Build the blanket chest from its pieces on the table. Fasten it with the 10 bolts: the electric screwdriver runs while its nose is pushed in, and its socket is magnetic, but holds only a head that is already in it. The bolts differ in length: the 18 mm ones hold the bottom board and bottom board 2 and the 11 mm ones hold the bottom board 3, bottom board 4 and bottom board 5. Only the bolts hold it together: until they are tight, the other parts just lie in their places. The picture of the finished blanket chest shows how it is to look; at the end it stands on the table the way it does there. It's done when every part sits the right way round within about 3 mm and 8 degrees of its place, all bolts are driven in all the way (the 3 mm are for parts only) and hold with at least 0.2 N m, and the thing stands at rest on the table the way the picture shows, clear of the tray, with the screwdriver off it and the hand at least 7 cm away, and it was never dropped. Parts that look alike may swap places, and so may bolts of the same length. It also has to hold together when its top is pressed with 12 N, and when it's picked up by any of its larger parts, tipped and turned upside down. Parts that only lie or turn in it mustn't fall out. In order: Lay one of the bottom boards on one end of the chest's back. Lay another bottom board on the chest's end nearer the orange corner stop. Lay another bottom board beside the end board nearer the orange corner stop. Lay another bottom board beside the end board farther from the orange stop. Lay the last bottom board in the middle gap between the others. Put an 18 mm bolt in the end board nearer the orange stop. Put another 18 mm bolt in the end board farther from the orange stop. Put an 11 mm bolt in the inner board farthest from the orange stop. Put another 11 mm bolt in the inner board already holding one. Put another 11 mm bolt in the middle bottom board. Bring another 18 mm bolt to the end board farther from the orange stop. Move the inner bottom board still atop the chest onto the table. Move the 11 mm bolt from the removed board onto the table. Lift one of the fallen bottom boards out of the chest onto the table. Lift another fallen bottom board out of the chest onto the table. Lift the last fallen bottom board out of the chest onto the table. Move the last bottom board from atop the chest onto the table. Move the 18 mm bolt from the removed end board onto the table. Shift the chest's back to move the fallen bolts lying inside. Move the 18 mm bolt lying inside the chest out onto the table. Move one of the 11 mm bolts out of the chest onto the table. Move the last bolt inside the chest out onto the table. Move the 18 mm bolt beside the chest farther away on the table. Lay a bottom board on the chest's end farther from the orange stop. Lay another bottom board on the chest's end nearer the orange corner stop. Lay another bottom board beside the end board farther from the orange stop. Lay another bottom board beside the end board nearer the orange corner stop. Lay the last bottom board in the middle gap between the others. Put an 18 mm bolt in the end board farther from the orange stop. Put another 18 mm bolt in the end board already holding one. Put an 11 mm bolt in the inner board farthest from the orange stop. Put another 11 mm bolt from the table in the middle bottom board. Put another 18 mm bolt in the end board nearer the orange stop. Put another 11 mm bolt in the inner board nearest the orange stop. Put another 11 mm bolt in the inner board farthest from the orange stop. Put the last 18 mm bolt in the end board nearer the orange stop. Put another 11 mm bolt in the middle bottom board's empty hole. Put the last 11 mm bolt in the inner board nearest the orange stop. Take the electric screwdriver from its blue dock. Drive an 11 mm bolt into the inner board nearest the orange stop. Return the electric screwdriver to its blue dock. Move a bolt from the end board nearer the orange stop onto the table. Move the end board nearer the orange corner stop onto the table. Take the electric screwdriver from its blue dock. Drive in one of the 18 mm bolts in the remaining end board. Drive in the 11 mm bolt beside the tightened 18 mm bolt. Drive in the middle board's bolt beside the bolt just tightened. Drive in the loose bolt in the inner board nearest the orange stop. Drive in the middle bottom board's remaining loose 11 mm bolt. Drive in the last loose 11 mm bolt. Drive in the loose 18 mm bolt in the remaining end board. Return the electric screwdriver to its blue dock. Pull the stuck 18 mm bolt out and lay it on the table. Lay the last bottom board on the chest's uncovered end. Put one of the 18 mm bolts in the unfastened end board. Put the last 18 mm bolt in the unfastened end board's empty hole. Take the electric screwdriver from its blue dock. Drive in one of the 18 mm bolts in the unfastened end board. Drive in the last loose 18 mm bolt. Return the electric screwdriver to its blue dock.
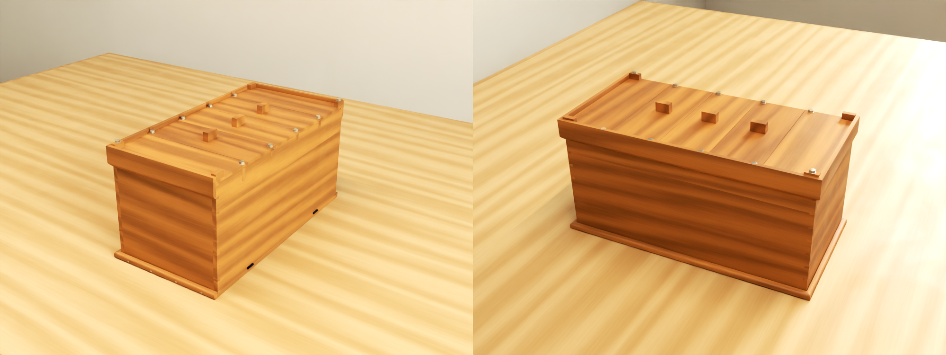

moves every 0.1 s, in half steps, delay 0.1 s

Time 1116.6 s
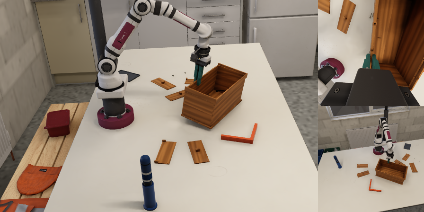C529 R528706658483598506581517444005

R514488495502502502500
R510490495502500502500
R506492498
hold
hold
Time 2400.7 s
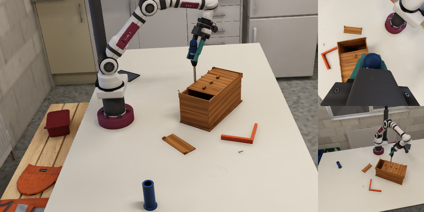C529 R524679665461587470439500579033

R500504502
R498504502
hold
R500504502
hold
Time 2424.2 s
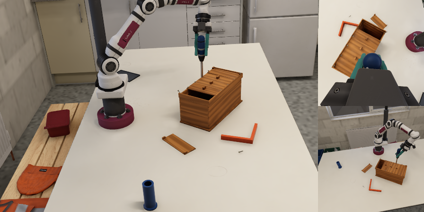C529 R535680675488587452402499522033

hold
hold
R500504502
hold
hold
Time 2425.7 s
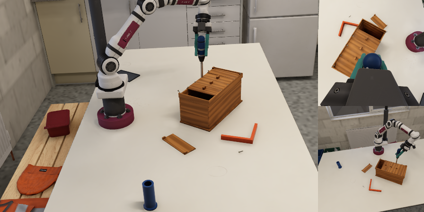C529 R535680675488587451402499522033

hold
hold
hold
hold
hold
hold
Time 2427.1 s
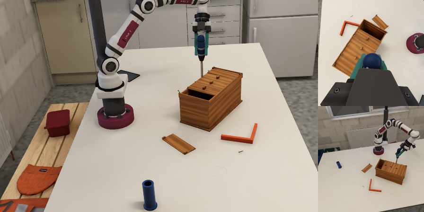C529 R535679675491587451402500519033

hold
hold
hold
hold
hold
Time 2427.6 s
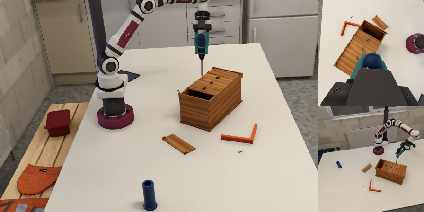C529 R535677675491587451402500519033

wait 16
R502496502500498500500
R504494504500494500500
R511490511500486500500
R519486521502476500500
R528484533502464500500
R532486540500456500500
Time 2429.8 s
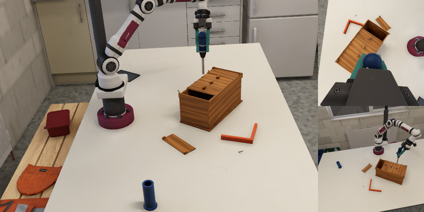C529 R537675677495587451400500509033

R532486542500456500500
R528488539500460500500
R522490529500470498500
R515494517500480498500
R509496510
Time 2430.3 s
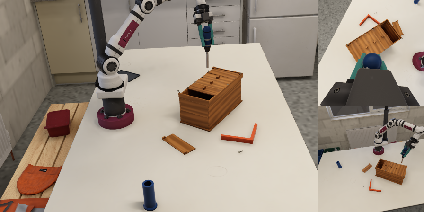C529 R544672687512587452403499474033

hold
hold
hold
hold
hold
hold
hold
hold
R500498500
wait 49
R500500500
R500506500
R498514498
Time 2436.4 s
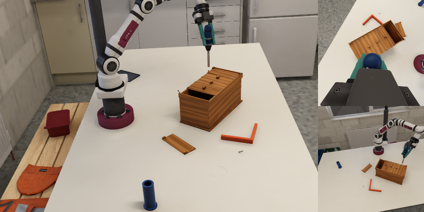C529 R546672688515587453404500471033

R500518498
R500520498
R500516498
R500508498
R500506498
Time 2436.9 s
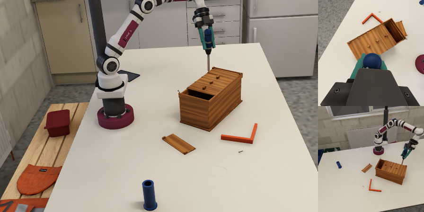C529 R546677687515587452404500471033

R500508498
R500508498
R500510500
R500510500
R500510500
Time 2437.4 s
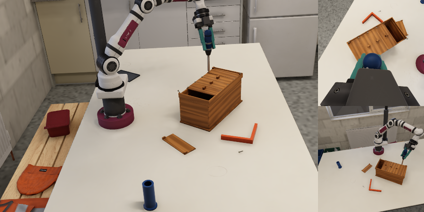C529 R545678687515587453404500471033

R500510498
hold
R500510498
hold
hold
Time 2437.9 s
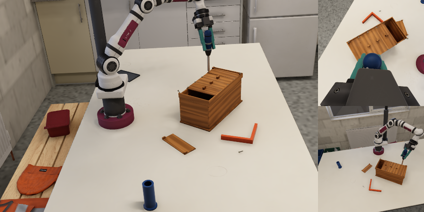C529 R545678687515587453404500470033

hold
hold
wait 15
R500506498
R500502498
R500498498
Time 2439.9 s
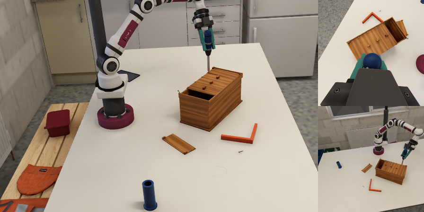C529 R545678687515587453404500471033

R498496498
R498496498
R500498498
hold
R500500500
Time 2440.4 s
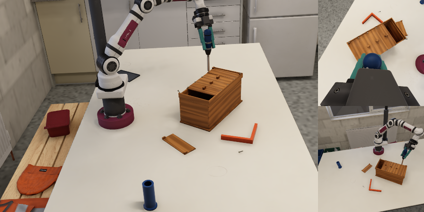C529 R545677687515587453404500471033

R500504500
R500506500
R500508498
R500508498
R500508498
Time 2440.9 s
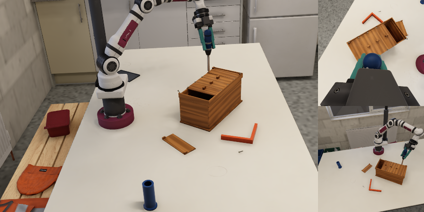C529 R545677687515587453404500471033

R500510500
R500510500
R500510498
R500510498
hold
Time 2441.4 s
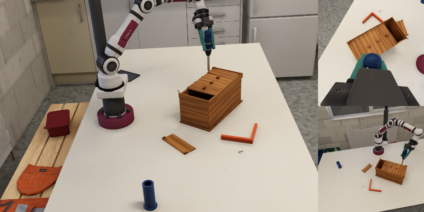C529 R545678687515587453404500470033

hold
hold
hold
hold
hold
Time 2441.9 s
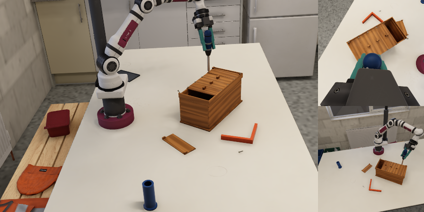C529 R545678687515587453404500470033

hold
hold
hold
hold
hold
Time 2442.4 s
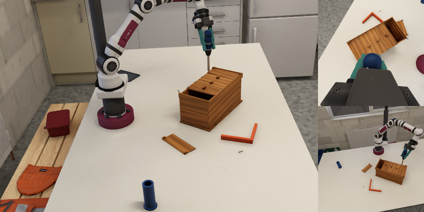C529 R545678687515587453404500470033

hold
hold
hold
hold
hold
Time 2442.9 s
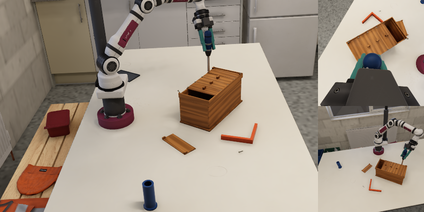C529 R545679687515587453404500471033

hold
hold
hold
hold
R500506500
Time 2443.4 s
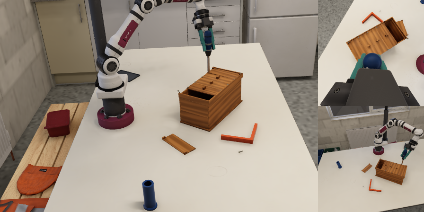C529 R545679687515587453404500471033

hold
R500506498
hold
hold
hold
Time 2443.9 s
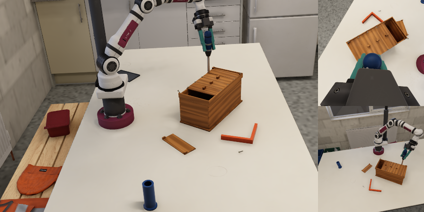C529 R545679687515587453404500471033

R500506500
hold
hold
R498506500
hold
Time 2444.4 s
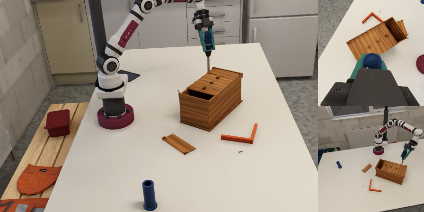C529 R545679687515587453404500471033

hold
R500506498
R500508498
hold
R502506500
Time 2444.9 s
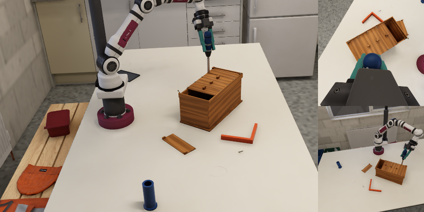C529 R545679687515587453404500471033

R500506500
R500508500
hold
R500508498
hold
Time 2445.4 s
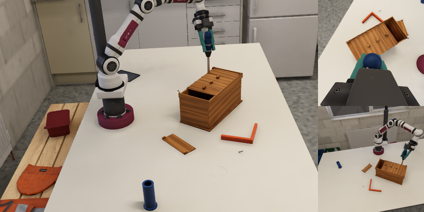C529 R545680687515587453404500471033

hold
hold
hold
hold
hold
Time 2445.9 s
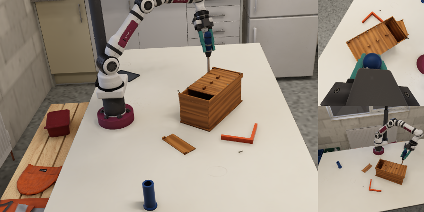C529 R545680687515587453404500471033

hold
hold
hold
hold
hold
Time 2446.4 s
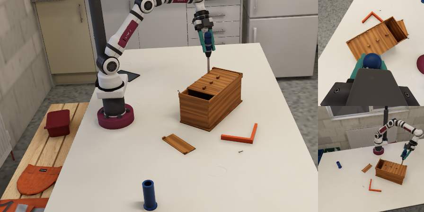C529 R545680687515587453404500470033

hold
hold
hold
hold
hold
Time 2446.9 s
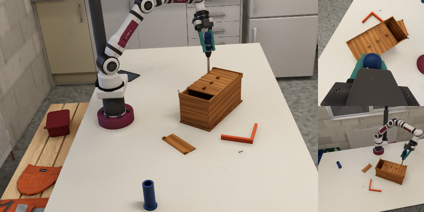C529 R545680687515587453404500470033

hold
hold
hold
hold
hold
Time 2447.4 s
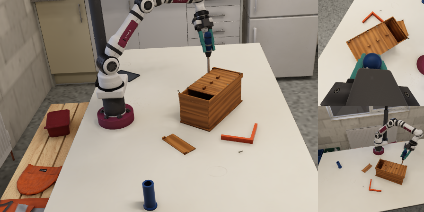C529 R545680687515587453405500470033

hold
hold
hold
hold
hold
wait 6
